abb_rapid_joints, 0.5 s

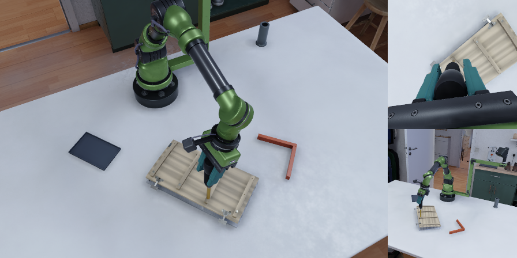R joints 0 32 3 74 -45 89 -114, 495 -46 199, 2 -29 -96, -100 -9 1, 39. Camera 854 -260 967, -53 26 -81, 45 90 0
MoveAbsJ [0.1,31.7,3.1,74.1,-45.3,89.2,-114.1], vmax, fine, tool0;
g_MoveTo 38.7;

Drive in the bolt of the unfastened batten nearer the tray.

MoveAbsJ [0.1,32.3,3.1,74.5,-45.3,88.8,-113.7], vmax, fine, tool0;
g_MoveTo 0.1;
